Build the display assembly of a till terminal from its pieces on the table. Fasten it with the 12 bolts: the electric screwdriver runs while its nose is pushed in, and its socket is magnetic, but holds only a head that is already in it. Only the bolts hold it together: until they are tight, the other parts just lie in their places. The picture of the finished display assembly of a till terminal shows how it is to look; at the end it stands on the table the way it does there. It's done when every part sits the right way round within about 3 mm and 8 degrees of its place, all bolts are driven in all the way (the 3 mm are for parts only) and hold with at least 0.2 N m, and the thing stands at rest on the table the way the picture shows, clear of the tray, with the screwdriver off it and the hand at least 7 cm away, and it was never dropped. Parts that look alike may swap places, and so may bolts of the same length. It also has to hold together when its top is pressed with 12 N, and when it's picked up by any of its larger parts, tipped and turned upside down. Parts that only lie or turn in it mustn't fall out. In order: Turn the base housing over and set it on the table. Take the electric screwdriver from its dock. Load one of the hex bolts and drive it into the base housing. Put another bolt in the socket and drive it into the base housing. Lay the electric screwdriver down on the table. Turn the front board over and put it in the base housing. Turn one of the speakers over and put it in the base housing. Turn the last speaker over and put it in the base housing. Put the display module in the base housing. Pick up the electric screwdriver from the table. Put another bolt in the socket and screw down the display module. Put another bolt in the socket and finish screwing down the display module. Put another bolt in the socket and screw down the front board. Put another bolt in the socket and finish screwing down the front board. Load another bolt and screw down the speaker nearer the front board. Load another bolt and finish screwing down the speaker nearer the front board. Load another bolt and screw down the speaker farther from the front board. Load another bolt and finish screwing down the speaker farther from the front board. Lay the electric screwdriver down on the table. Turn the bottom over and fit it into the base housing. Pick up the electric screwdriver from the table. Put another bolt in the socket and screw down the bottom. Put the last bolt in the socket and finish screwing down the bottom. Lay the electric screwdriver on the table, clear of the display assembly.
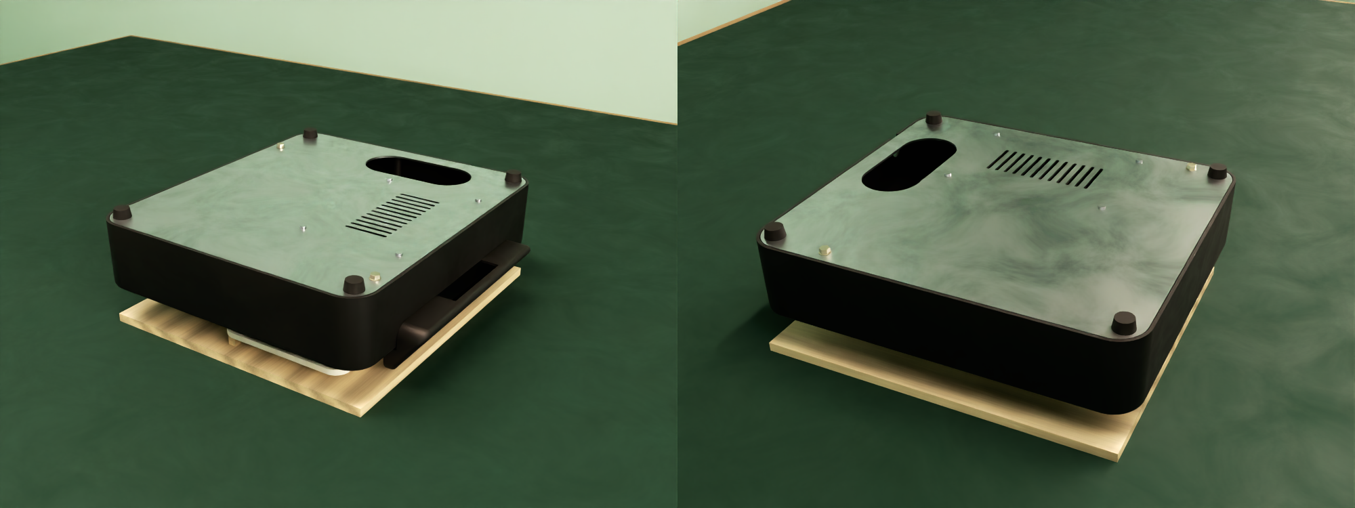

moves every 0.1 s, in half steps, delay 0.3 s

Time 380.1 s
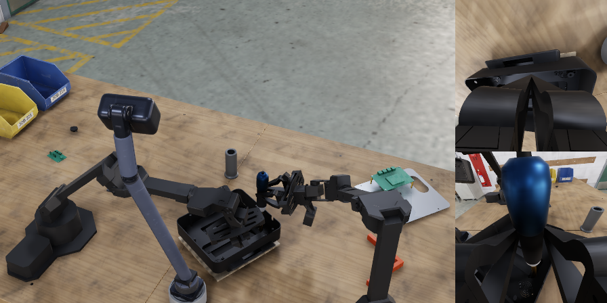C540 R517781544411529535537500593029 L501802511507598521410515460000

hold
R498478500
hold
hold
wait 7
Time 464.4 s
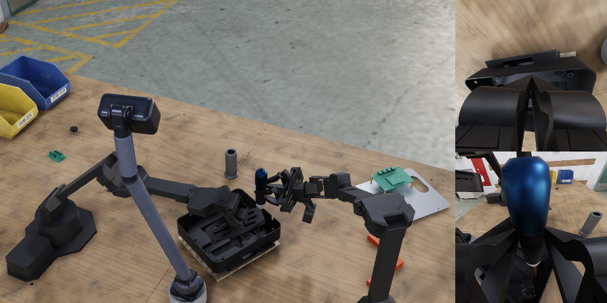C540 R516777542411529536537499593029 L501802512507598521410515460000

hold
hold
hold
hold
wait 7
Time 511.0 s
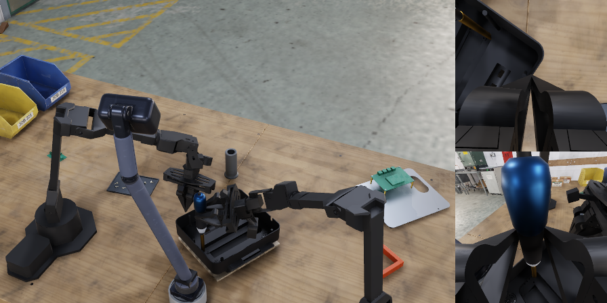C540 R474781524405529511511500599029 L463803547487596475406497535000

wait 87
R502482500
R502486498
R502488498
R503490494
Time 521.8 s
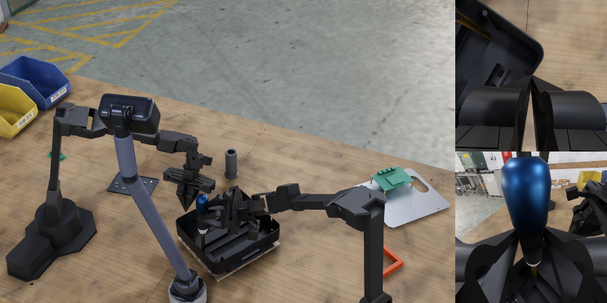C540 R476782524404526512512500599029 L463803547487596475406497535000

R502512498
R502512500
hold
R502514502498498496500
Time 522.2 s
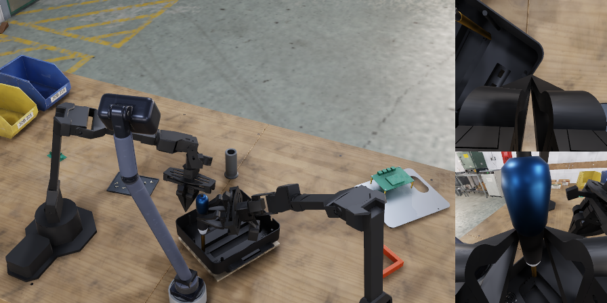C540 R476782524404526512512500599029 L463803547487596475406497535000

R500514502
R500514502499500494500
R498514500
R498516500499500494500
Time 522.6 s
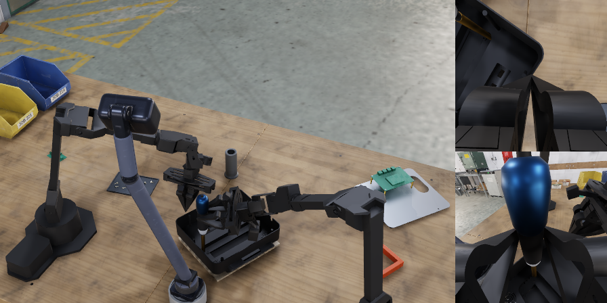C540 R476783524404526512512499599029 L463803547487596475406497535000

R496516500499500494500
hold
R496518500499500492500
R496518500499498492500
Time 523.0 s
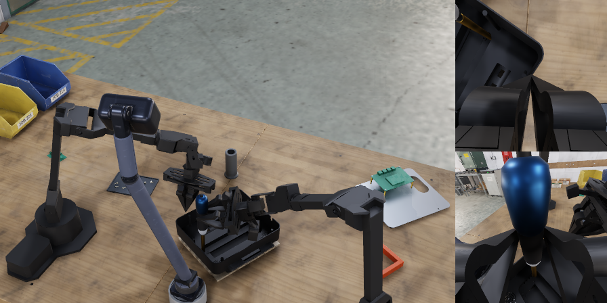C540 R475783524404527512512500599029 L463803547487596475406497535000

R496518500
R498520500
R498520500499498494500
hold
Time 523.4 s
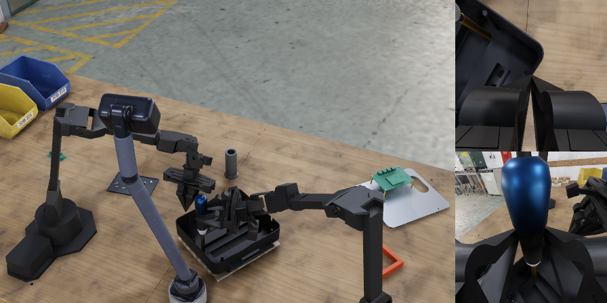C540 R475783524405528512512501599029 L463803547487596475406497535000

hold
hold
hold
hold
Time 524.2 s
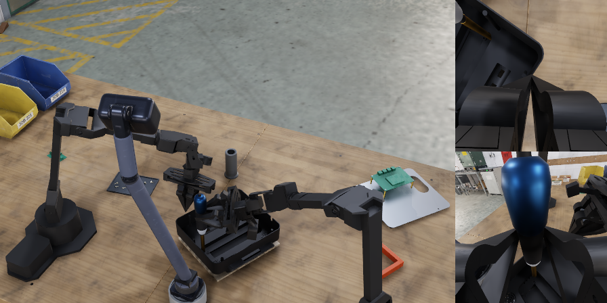C540 R474783525405529511512502599029 L463803547487596475406497535000

hold
hold
hold
hold
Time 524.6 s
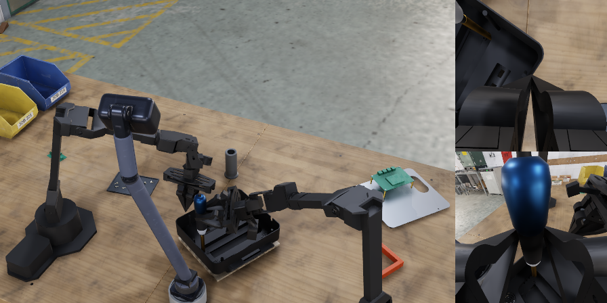C540 R474783525405529511512502599029 L463803547487596475406497535000

hold
hold
hold
hold
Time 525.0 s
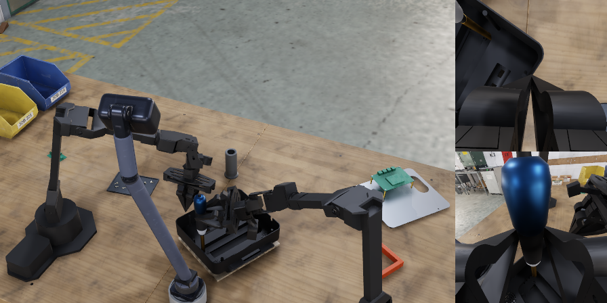C540 R474783525405529511512501599029 L463803547488596475406497535000

hold
hold
hold
hold
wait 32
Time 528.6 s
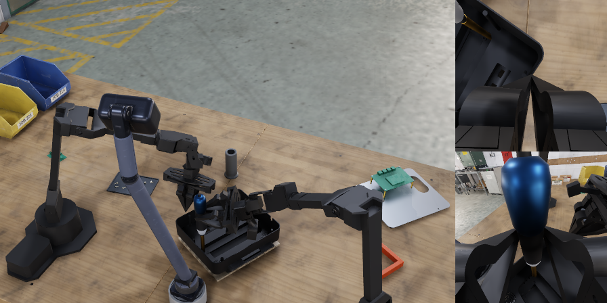C540 R474783525405529511512502599029 L463803547488596475406497535000

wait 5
R500512498500500496500 L506488501
R503490494506500501500 L506500501
R503472492508500505500 L508510503
R503468492509500507500 L506516503
L504516504
L502512504
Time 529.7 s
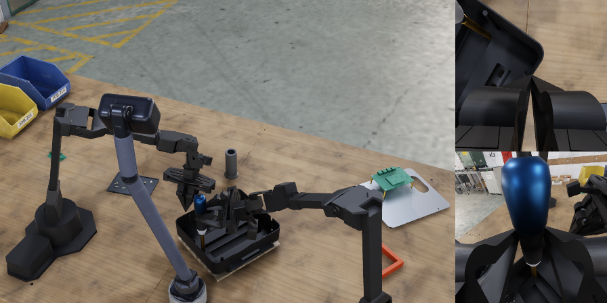C540 R474783525405529511512502599029 L463803547488596475406497534000

R498470496 L500510504500500500500
R494450497509498507500
R492430499511498509500
R492422499
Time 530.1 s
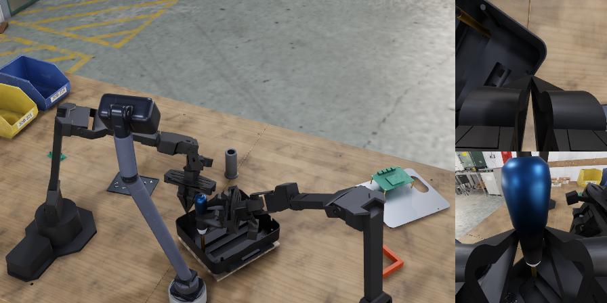C540 R475782524405528512512500599029 L464805547489596475406498535000

R494416501
R496418500
R496424498507500507500 L500502504
R496416498 L504472504500500496500
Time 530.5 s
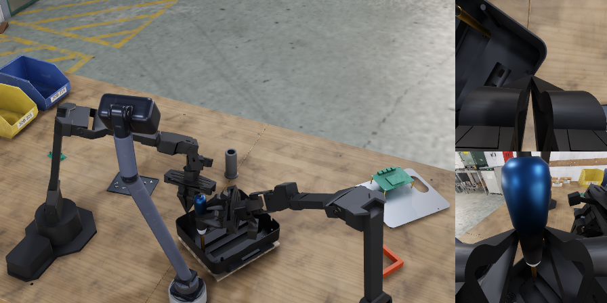C540 R475782524405529511511500599029 L464805547489596475406498535000

R496402498 L501444506503500492514
R500378498509498509500 L482436520503504490507
R506358501 L464440539505508486509
R522352520511500509500 L438468560508512483500
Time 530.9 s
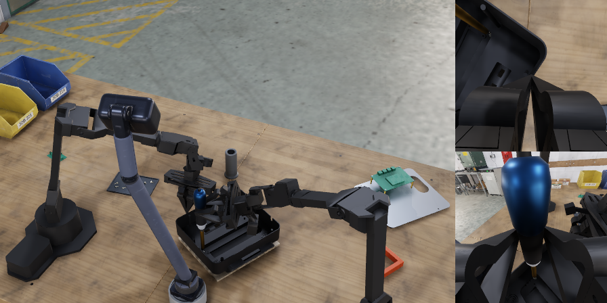C540 R475777524405529511512501599029 L464805547489596475406498535000

R541362546511504509500 L416500576510514483500
R559392576510510505500 L407516587512516481500
R571416596508514505500 L404522591514516483500
R574424602508514505500 L404522589514516483500
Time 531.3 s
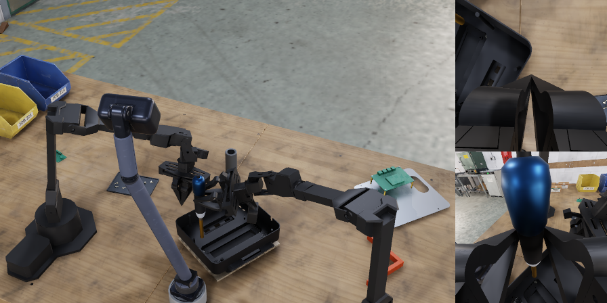C540 R475764524405528510511502599029 L459800552490597477408500539000

R572430600508512505500 L405524587514518485500
R570432600506512503500 L405524587513520487500
R568430597506512503500 L405526587515520489500
R569430593506512503500 L404526589515520491500
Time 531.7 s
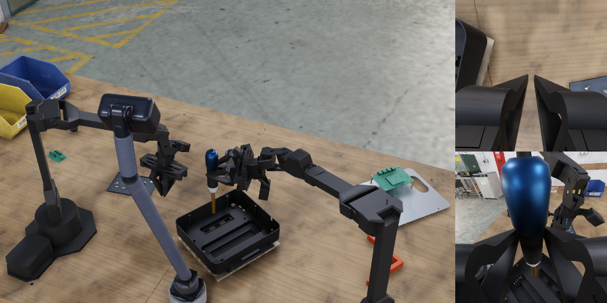C540 R485753538405528517517501598029 L444805566495598483413504548008

R569432590508512503500 L404526589515520491500
R566434583508512503500 L407522587515520493500
R561438575508510505500 L413522582515518493500
R553440568508508505500 L427530565511514495500
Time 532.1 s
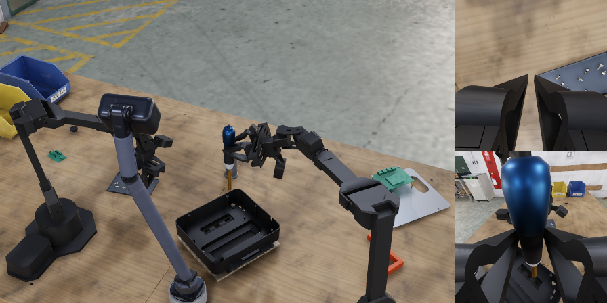C540 R496747554407528523524501597029 L428811580499599489420505560008

R548442561506508503500 L445538549508508499500
R543446553506508503500 L465538529504504498500
R536450544 L482536514502502500500
R525462531508504503500
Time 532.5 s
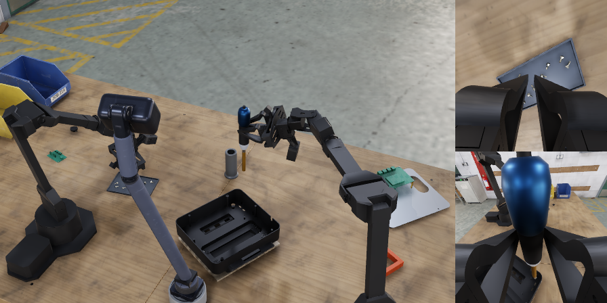C540 R506741567408528529530500595029 L414816593500600495428503569008

R514472520
L500504502
R502474502
hold
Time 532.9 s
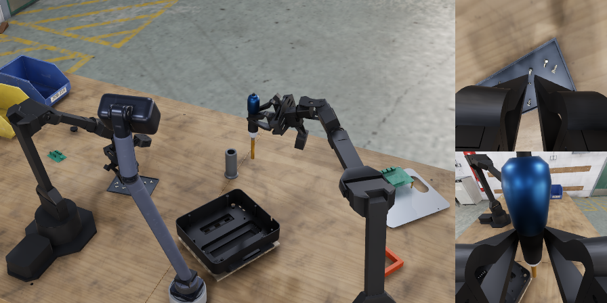C540 R513738575410528533534500594029 L409821596500600497429502570008

hold
hold
hold
hold
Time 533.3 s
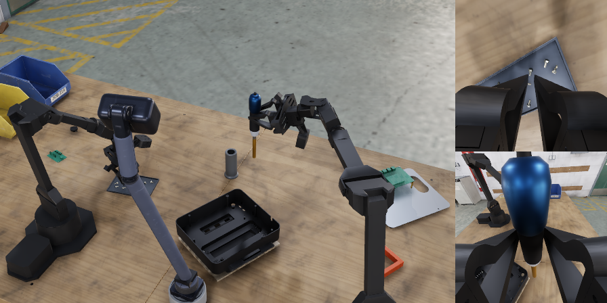C540 R513739576410528533534500594029 L409822596500600497429502570008

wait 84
R501466492 L502506502502506500500
R501460490 L502514500502512500500
R501460488 L502518500500514500500
L502518498
L502516500500506498500
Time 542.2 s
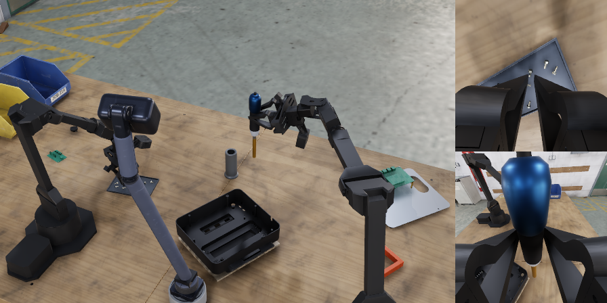C540 R513739577410528533534500594029 L409822596500600497430502571008

L502512500
L502508500
hold
hold
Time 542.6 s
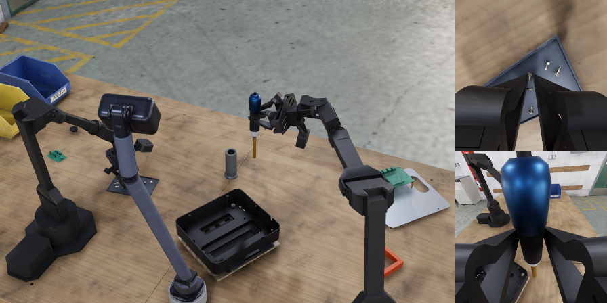C540 R513739577410529533534500594029 L409825596500600497434502575008

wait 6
L502504500500500500492
hold
hold
hold
hold
hold
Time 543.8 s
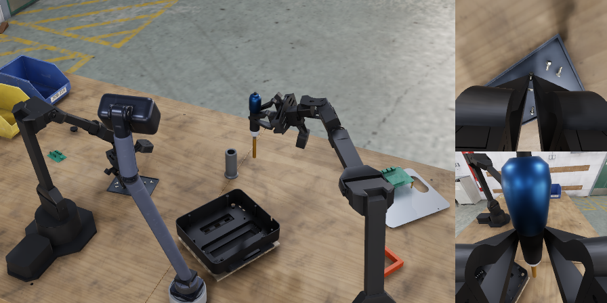C540 R513739577410529533534500594029 L410826596500600497434502575002

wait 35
L502494502502500498500
L507470507502500496500
L519446508501496494500
L544438504493484489500
L571440497482472482500
L596448486470458475500
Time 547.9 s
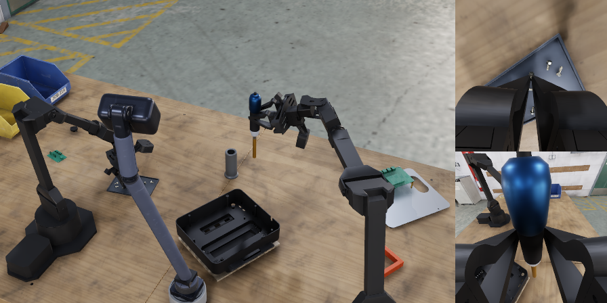C540 R513739576410529533534500594029 L410825596500600497434502575002

L615452480461448470500
L629452479455440469500
L639450480451438469500
L643450480447438468500
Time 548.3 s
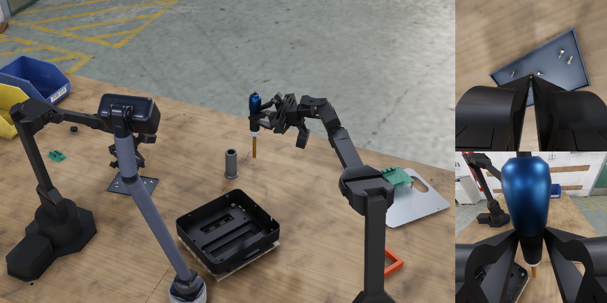C540 R513739576410529533534500594029 L417818594507599488425513565002

L643450478445438470500
L643448480441440472500
L643446482438442474500
L642442484436444475500
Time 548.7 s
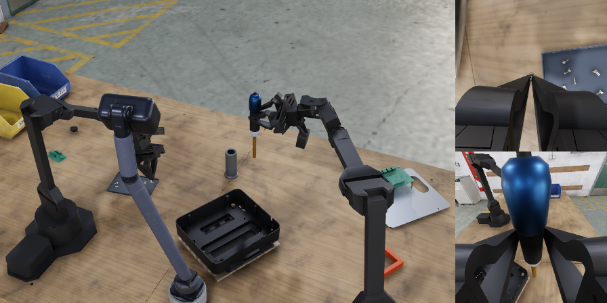C540 R513739576410529533534500594029 L437811590530590468412539529002

L642440486434446477500
L642438486432448477500
L642436486428450477500
L640436486426452478500
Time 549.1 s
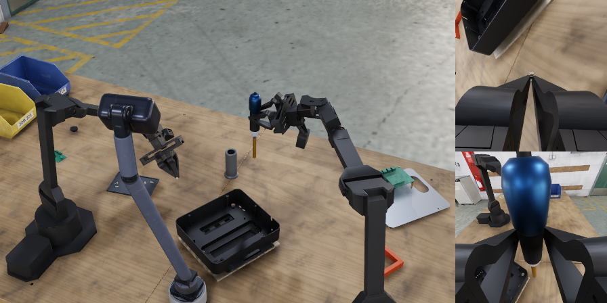C540 R513739576410529533534500594029 L459805587553571455416551482002

L638434488426456478500
L636436488424458480500
L632438489426460480500
L620444490430464481500
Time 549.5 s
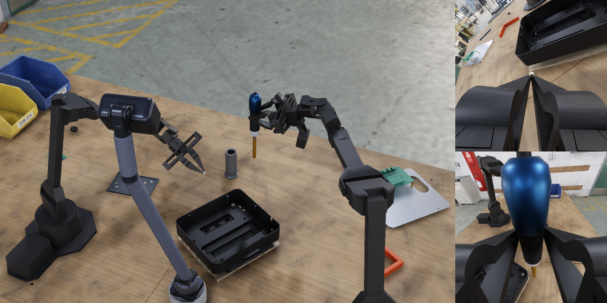C540 R513739576410529533534500594029 L480798583573546449432542440002

L604448490439470484500
L583452494451476485500
L565448497465482486500
L544430499481490488500
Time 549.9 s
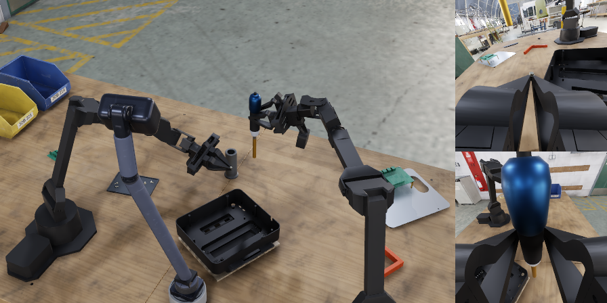C540 R513739576410529533534500594029 L500790581587518454451514414002

L530418497493494487500
L520420498
L514422497
L510426497
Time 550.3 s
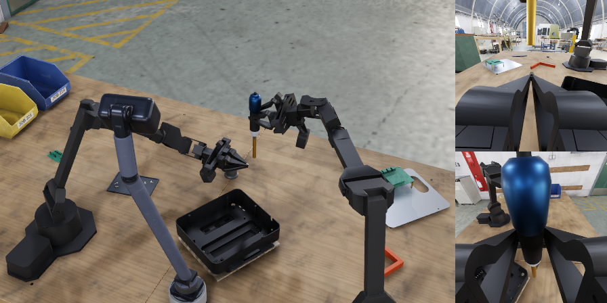C540 R513739576410529533534500594029 L511785579592504461461495408002

hold
hold
hold
hold
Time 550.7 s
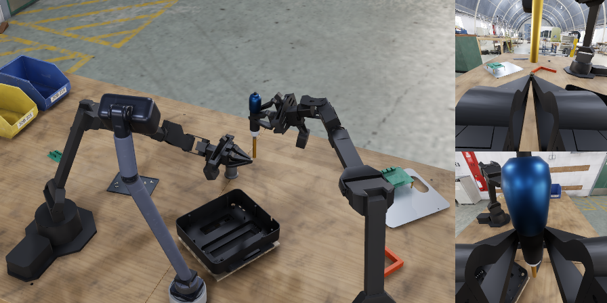C540 R513739576410529533534500594029 L513781578592503462462493408002

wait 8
L500450498
hold
hold
hold
hold
hold
hold
L502448496
L505444492
L507440491
L509436489
L509434491
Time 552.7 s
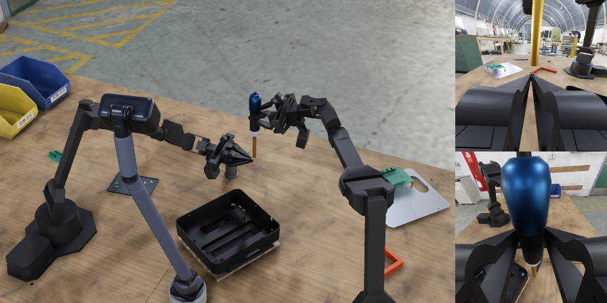C540 R513739576410529533534500594029 L514781578592503462462494408002

L507430495
L504430496
L504432496
L504430496
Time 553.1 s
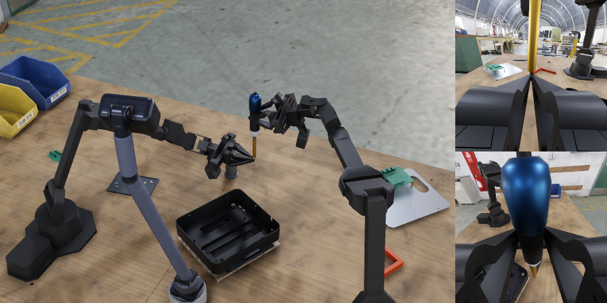C540 R513739576410529533534500594029 L515779577592503462462493408002

L504426496
L505426494505500488500
L507424495
L505424492507502491500
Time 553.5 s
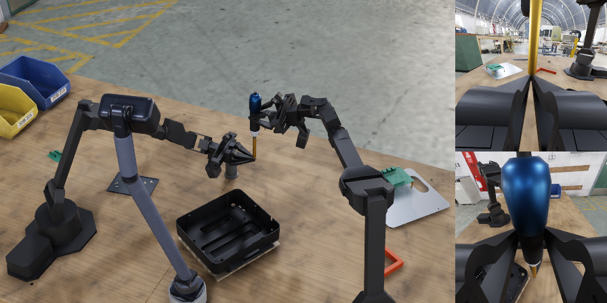C540 R514738576410529533534500594029 L515778577592504462462493408002

L503424492509502495500
L501426494510502497500
L498426496512502497500
L498426498
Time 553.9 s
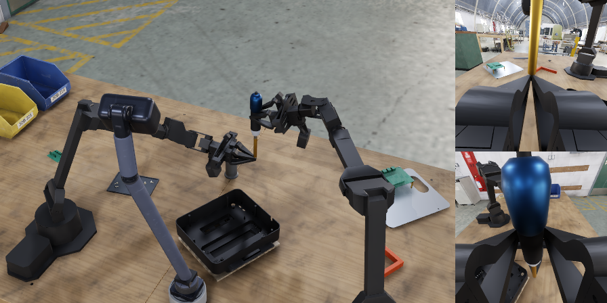C540 R514738577410529533535500594029 L516778577592507462463492408002

L498426498509500491500
L500426500
hold
hold
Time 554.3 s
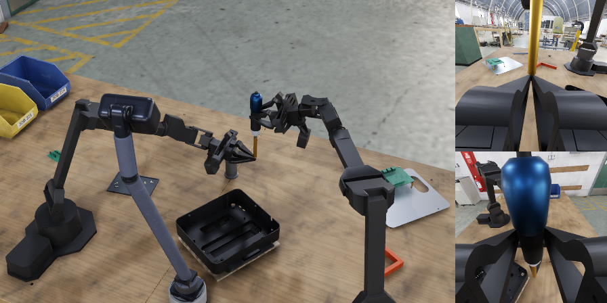C540 R514738577410528533535500594029 L515778577591513461462492408002

hold
hold
hold
hold
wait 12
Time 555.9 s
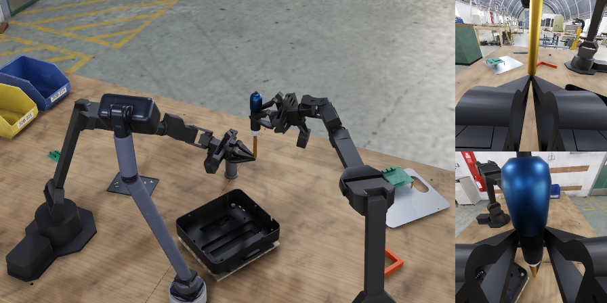C540 R514738577410528533535500594029 L515778577591514462462493408002

L500426498
R499470486 L500424498
R503478486
R505490486 L506424503
R505498488 L509424507
R505498492 L509426507
R501496494 L506432505
R494492495 L500442500
R488480497 L496450496
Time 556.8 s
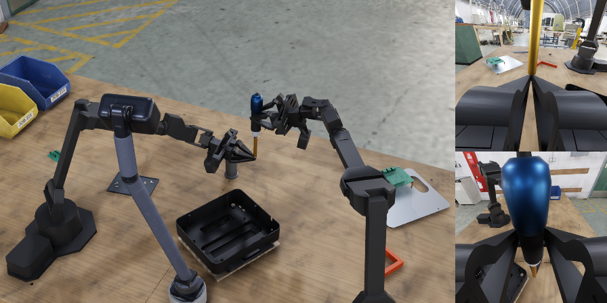C540 R515739576410527533534498594029 L516778577591515461462493408002

R486476497 L498448496
R484476496 L498444496
R486472497 L500448496
R488470495
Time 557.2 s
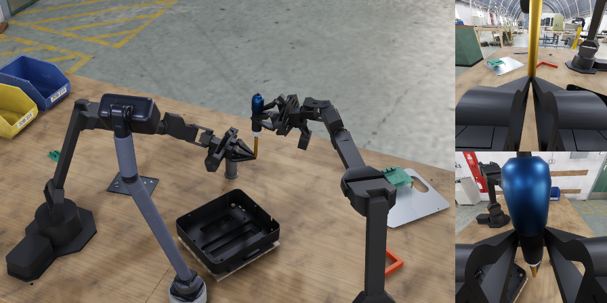C540 R515738576410526534535498594029 L516778577591514462462495408001

hold
hold
hold
hold
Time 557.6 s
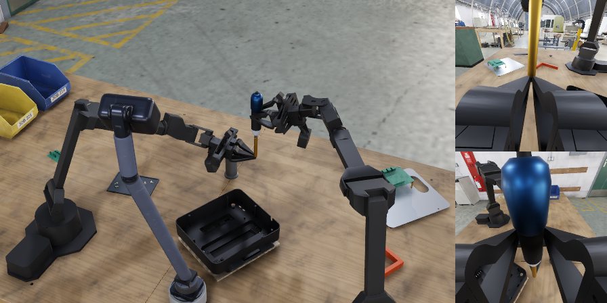C540 R514738577410528534535499594029 L516777577592513462463494407001

hold
hold
hold
hold
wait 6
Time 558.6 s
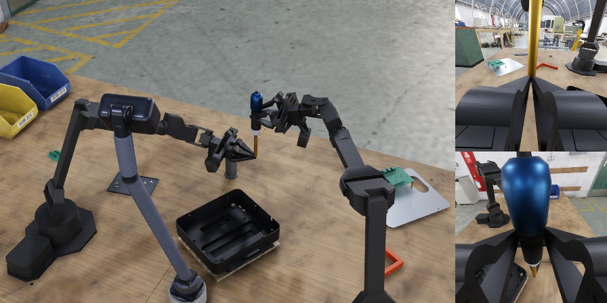C540 R514738577410528534535499594029 L516777577592513462463494407001

hold
hold
hold
hold
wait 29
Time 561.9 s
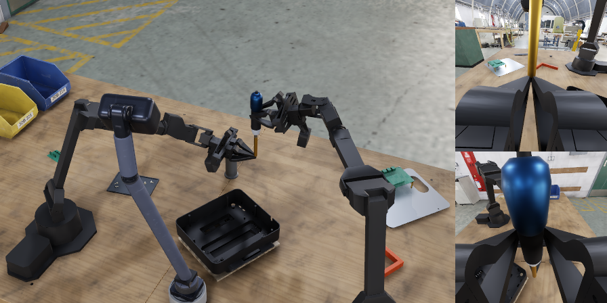C540 R514738577410528534535499594029 L516777578592513462463494407001

hold
hold
hold
hold
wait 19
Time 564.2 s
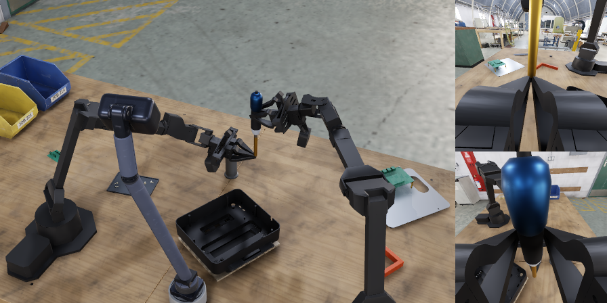C540 R514738577410528534535499594029 L516777578592513462463494407001

hold
hold
hold
hold
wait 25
